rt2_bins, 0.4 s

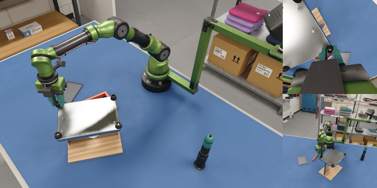R 539 -47 212, 0 0 -100, 64 -77 0, 23. Camera 737 625 913, -49 -49 -72, -72 70 1

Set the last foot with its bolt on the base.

0 127 129 124 128 128 128 255
